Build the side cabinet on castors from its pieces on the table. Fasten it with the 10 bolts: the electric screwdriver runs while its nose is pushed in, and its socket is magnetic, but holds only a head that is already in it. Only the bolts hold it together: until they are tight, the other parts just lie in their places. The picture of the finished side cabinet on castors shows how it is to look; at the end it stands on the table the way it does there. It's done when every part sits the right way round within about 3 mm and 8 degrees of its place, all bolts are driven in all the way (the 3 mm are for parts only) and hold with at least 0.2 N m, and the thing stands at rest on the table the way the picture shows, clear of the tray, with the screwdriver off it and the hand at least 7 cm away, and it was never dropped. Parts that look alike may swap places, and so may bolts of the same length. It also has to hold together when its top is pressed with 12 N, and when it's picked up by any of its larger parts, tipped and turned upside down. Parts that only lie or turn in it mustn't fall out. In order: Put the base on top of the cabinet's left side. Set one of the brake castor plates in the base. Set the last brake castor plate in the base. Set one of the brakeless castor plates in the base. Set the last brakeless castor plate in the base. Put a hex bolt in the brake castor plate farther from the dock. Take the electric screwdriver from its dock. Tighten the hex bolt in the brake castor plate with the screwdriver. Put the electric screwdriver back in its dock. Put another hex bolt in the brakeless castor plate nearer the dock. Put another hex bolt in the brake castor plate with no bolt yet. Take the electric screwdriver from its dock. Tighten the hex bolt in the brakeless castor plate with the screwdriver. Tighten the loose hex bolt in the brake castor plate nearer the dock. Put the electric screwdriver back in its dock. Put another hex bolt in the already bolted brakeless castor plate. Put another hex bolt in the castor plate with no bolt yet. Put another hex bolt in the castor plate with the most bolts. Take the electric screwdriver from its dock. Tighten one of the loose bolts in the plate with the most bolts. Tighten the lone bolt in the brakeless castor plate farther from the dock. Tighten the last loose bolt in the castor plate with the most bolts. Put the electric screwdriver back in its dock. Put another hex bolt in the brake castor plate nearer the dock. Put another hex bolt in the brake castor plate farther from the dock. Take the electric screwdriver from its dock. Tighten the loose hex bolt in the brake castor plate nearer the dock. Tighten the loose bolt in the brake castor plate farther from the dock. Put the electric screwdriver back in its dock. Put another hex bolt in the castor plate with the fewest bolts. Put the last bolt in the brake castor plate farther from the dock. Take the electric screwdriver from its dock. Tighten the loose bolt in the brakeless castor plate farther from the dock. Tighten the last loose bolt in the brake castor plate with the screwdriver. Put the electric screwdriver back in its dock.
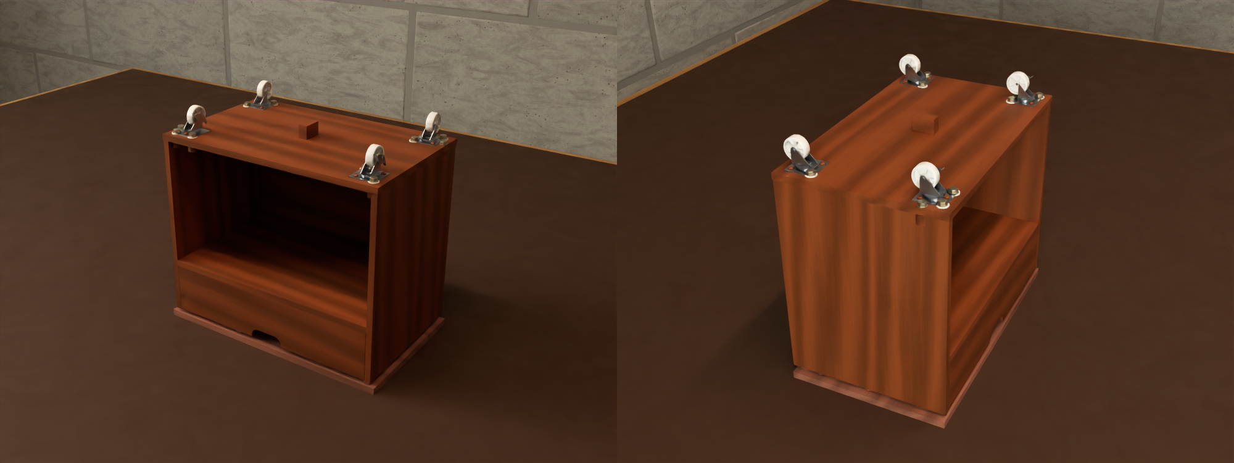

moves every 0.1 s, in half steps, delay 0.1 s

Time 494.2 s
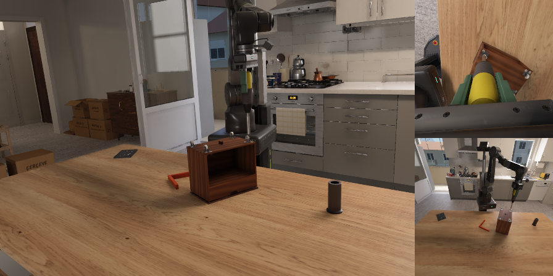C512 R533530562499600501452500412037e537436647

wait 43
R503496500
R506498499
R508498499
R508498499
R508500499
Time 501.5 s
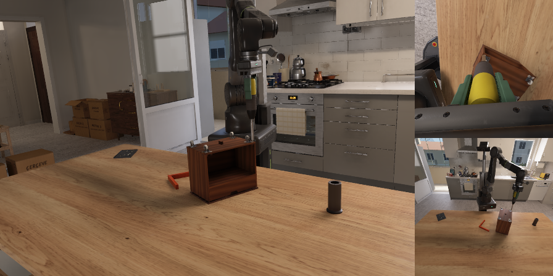C512 R537535561499600500452500412037e538437644

hold
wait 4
R500500503
hold
R499502502501500498500
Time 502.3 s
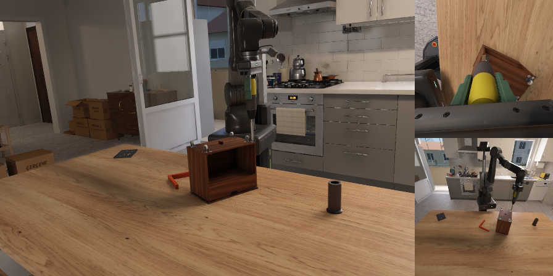C512 R537535561499600500452500412037e538437644

R497504500
hold
hold
R497502500
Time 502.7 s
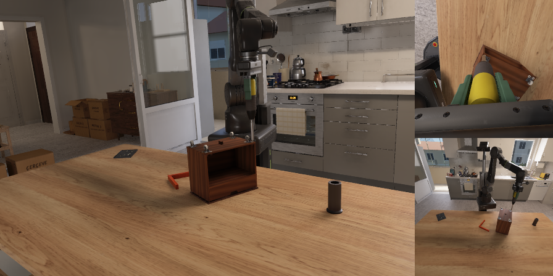C512 R536536561499600501452500412037e538437644

hold
R498504499
hold
hold
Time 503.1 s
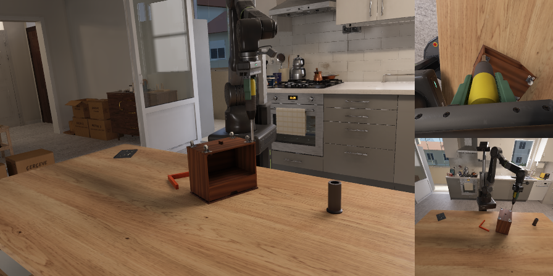C512 R536536561499600501452501412037e538437644

hold
R499504502
hold
R500504503
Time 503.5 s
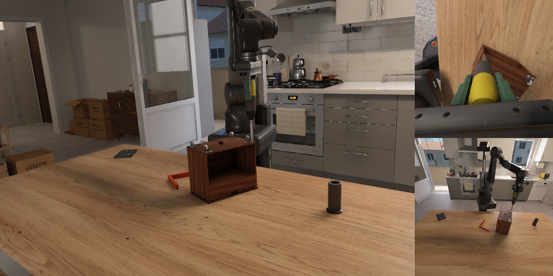C512 R536536561499600501452500412037e538437643

R500504503
hold
R499506502
hold
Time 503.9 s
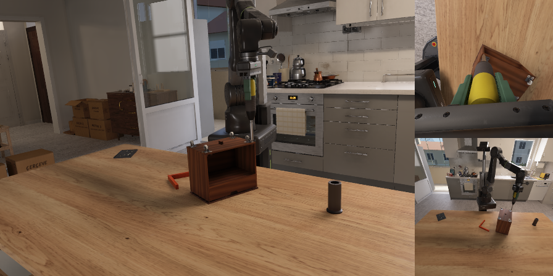C512 R536536561499600500452500412037e538437644

hold
hold
hold
R500506503
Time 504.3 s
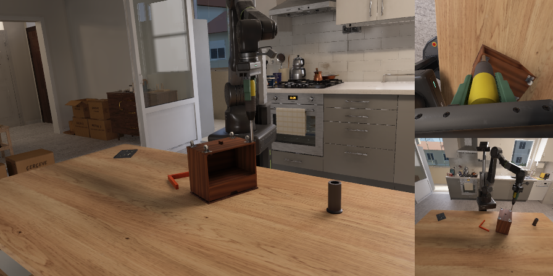C512 R536536561499600501452500412037e538437643

hold
hold
hold
hold
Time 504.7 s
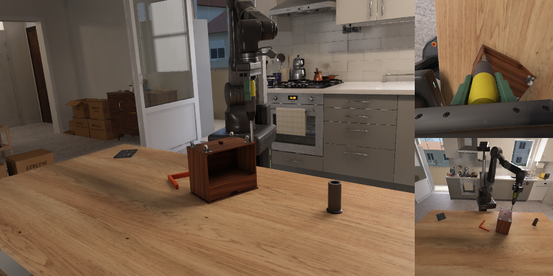C512 R536537561499600500452500412037e538437643

hold
hold
R500506503
hold
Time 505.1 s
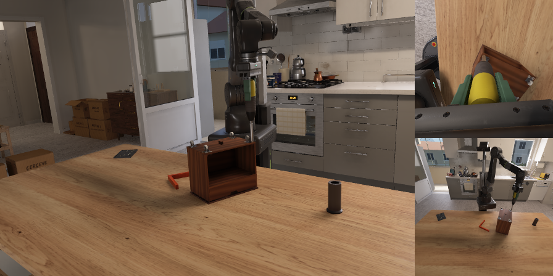C512 R536537561499600500452500412037e538437643

hold
hold
hold
hold
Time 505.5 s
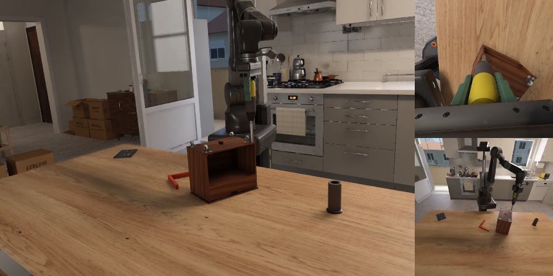C512 R536537561499600500452500412037e538437643

hold
hold
hold
R499506502
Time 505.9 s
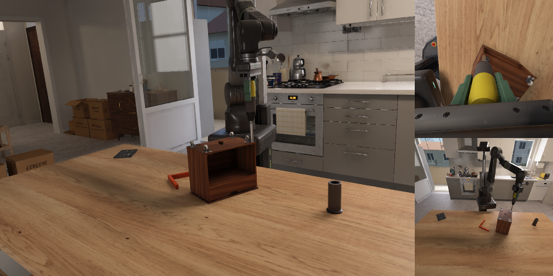C512 R536537561499600500452500412037e538437643

hold
hold
hold
hold
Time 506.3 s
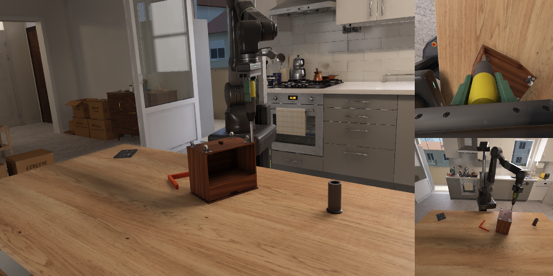C512 R536537561499600501452500412037e538437643

hold
hold
hold
hold
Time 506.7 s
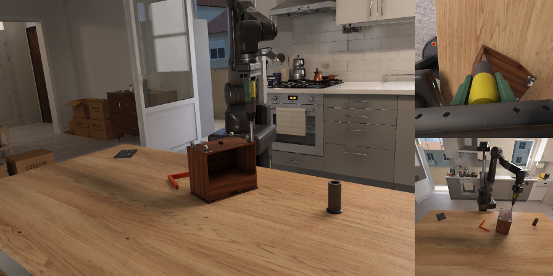C512 R536537561499600501453500412037e538437643

hold
hold
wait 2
R500500503
R500498503500498500500
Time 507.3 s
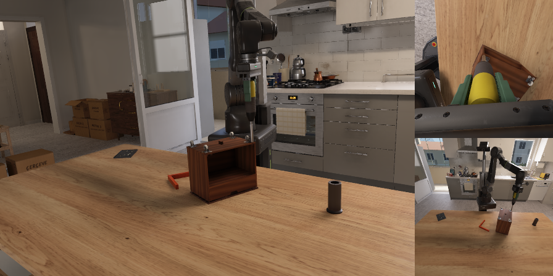C512 R536537561499600501452500412037e538437643

R500498503500494500500
R500498503501494498500
R499498502501494498500
R499496502
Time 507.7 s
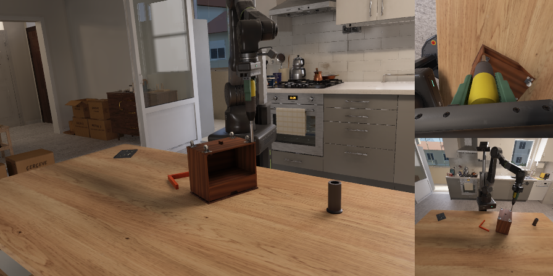C512 R536537561499600500455500411037e538437643

R500496503
hold
hold
R499494502
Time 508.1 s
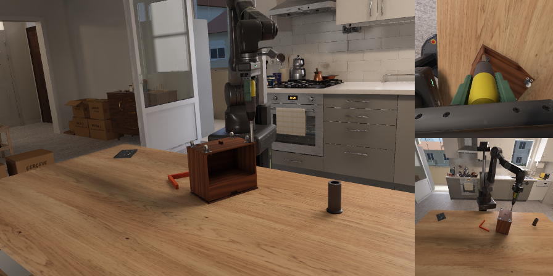C512 R536537561499600500456500410037e538437643

hold
hold
R500492503
hold
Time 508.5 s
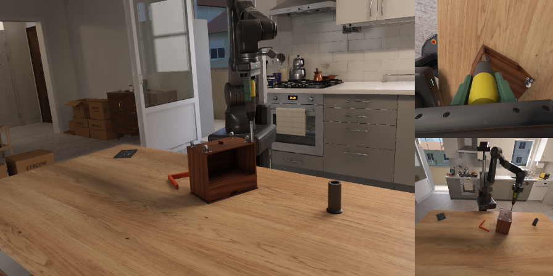C512 R536537561499600501456500410037e538437643

R500492503
R500494503
hold
R499494502
hold
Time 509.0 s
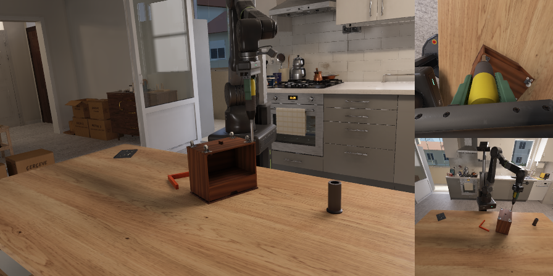C512 R536536561499600501456501410037e538437644

R499494502
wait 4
R500496503
hold
hold
hold
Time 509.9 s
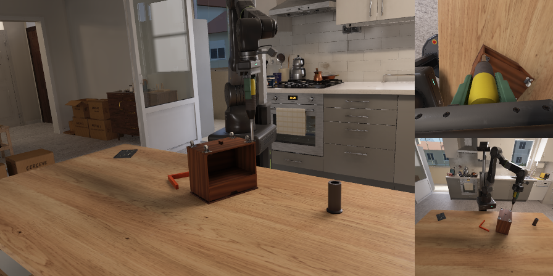C512 R536535561499600501456500410037e538437644

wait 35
R499484502
R499466502
R514456488500490500500
R533456467500478500500
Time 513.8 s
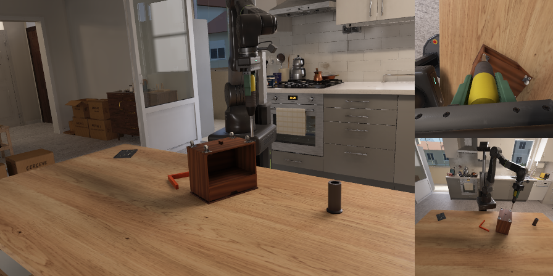C512 R536531561499600501457501410037e538436645

R552468446500468500500
R560484435500464500500
R564496431498464499500
R565502429498464499500
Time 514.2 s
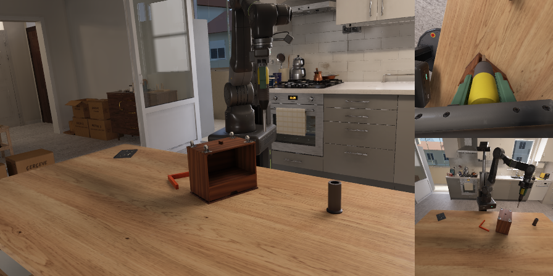C512 R548526548499600501480501402037e541438637

R566508432500464500500
R567512433500464500500
R566514432498464499500
R564518433498464499500
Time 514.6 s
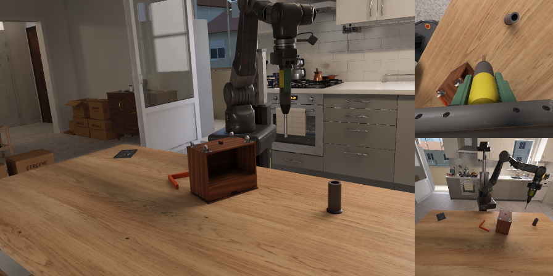C512 R563529533498600501508501400037e549445622

R563522435500464497500
R561526434500462497500
R560532435498462499500
R559538437500464500500
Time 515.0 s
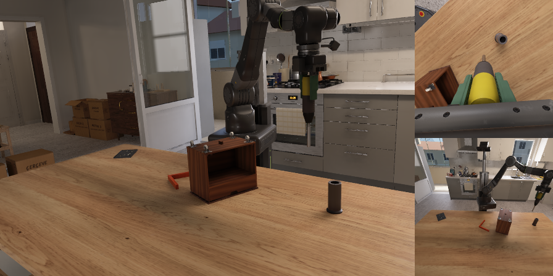C512 R577535517499600500536501407037e557455607

R554546443500464500500
R548558448498464499500
R535572464498468499500
R520584480498472499500
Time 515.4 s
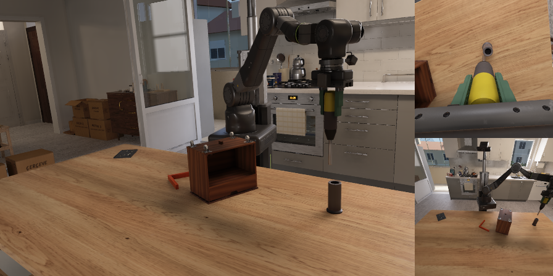C512 R589547505499600500559501420037e566469594

R508588493498482499500
R499586502
R496574505
R499560504500500500500
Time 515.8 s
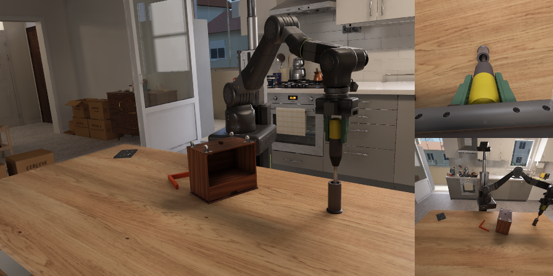C512 R590567503499600500568500427037e570477588

R499544504
R499532504
R499514504
hold
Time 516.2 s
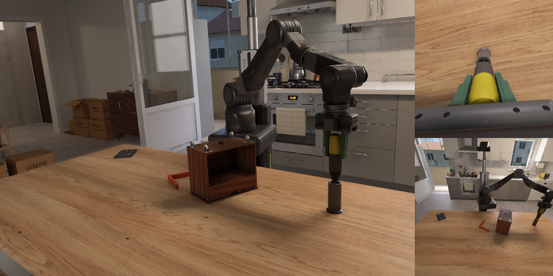C512 R590577503499600500568500427037e571480585

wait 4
R498496503
R498498503
R498498503
R498498503
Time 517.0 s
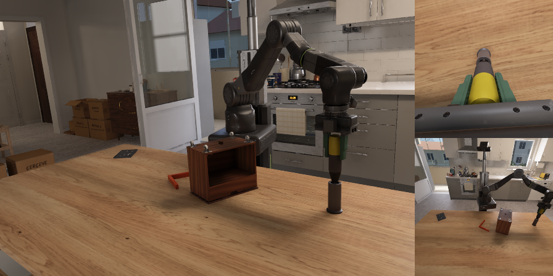C512 R590578503499600500568500427037e571481585

R498498503
R499498504
R500500503
hold
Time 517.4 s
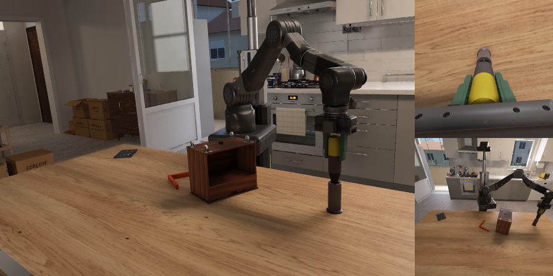C512 R590579504499600500568500427037e571481585

R499500502
R500500503
R499502504
R499500504
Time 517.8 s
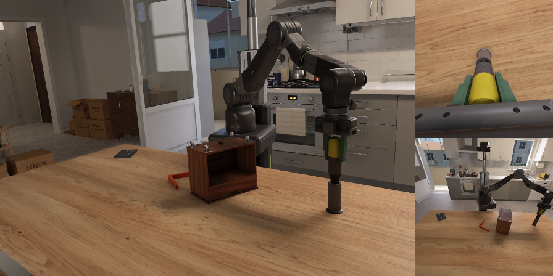C512 R590580503499600500568500427037e571481585

R499500502
R499500502
R499500502
hold
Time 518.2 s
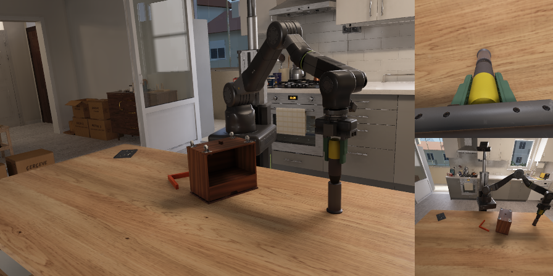C512 R590581503499600500568500427037e571482584

R499496504
hold
hold
hold
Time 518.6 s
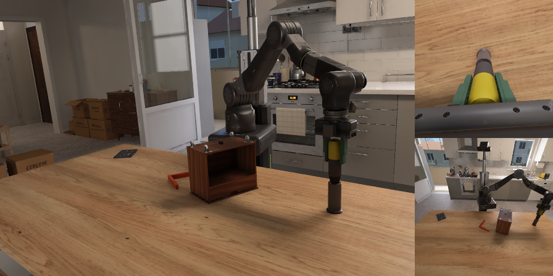C512 R590581503499600499568500427037e571482585

hold
R500498503500500500520
hold
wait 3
R498498503
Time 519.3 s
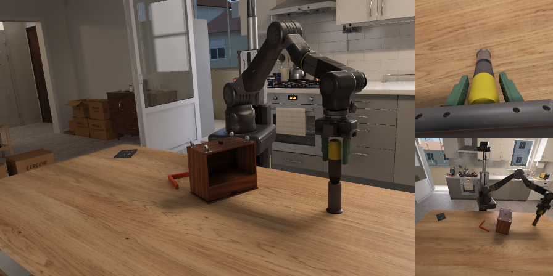C512 R590581503499600499568500427057e571482584

hold
hold
hold
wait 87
R500484503
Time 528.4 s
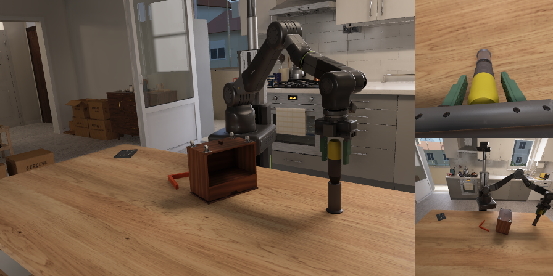C512 R590581504499600499568500427057e571482584

R500464503
R500438503
R499416504
R489410517501506498500
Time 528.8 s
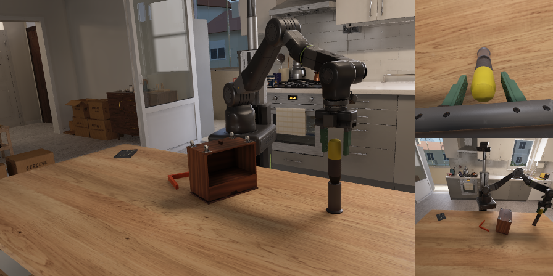C512 R590572504499600499568500427057e570479586

R473422538505512496462
R455448558506518495500
R441472576506524492500
R435488584506526492500
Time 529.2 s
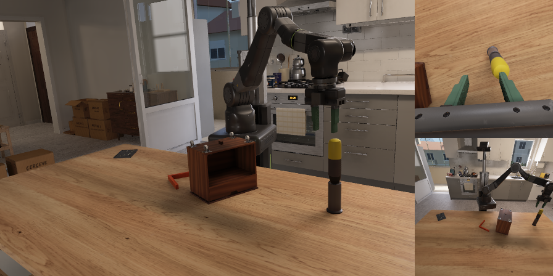C512 R583558513503600502560500420041e565468594

R435494584506526492500
R437500585506526492500
R434502585506526492500
R435502584507526491500
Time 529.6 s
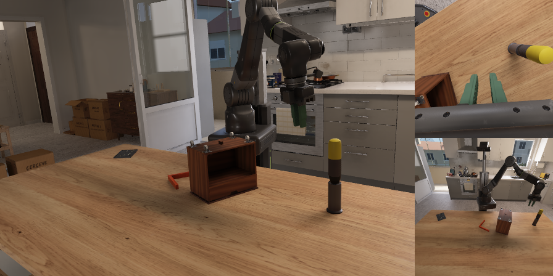C512 R569557531510599505542501409019e554455606

R436502582506526489500
R436504582505526491500
R437504585505526491500
R437506585503524490500
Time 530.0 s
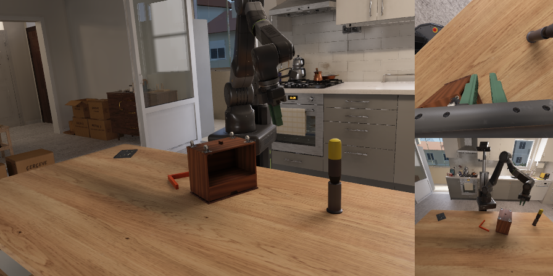C512 R555558549519598506523502403019e545446618

R435508584503524490500
R435510581503526490500
R436510579502526491500
R436508579502526491500
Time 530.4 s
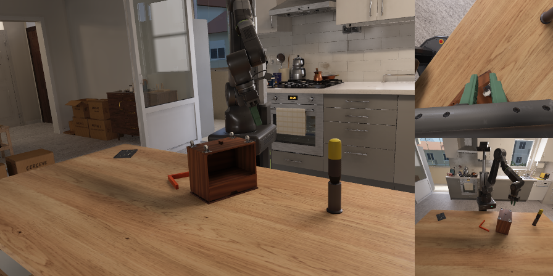C512 R541560567528596503504502400019e537441630

R436510579500526490500
R437512578500524490500
R438512576500524490500
R438512576499526489500
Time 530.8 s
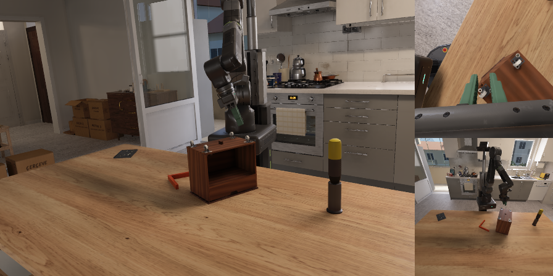C512 R527563584536593497484502401019e531438640

R436512577499526489500
R436512577499526492500
R435512574499524492500
R435514574497524490500
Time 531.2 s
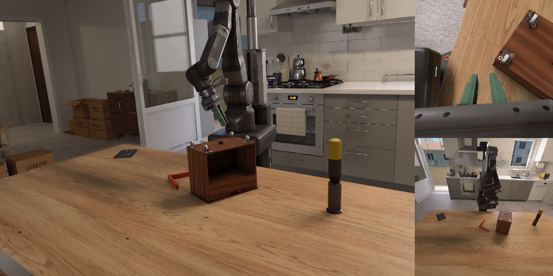C512 R513565600542590487465503406019e525437646

R434514575496526492500
R434514575496526492500
R435514574496524492500
R434514573495524491500
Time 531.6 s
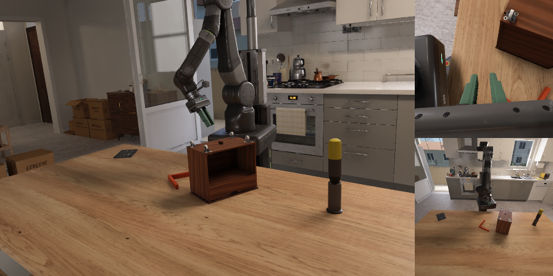C512 R498568617545586475447503415019e516437649

R432514574495526491500
R431516573495526494500
R431518573495524494500
R431516573493524492500
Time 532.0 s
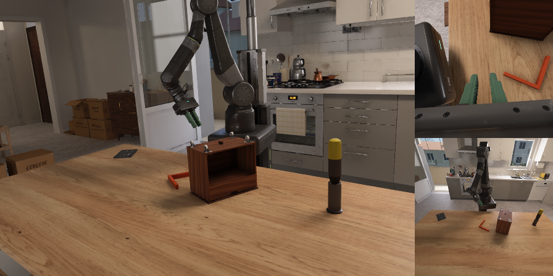C512 R483572633544581462432502427019e501440654

R431516573493526492500
R430516574494526495500
R430518574494524495500
R430518574492524494500
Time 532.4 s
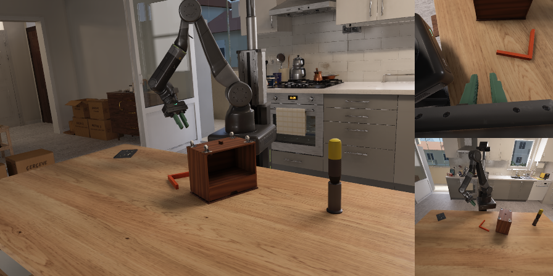C512 R468575650539576449419502442019e486446664

R431518573491526495500
R431518573492526497500
R431520573491526495500
R429520572490526497500
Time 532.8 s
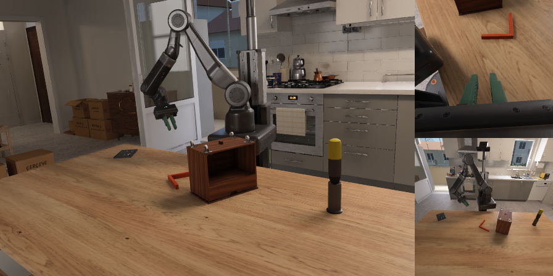C512 R452579666531571437409502458019e473454679

R429520572491526498500
R431520573491526498500
R429520572490526497500
R428520570490526500500
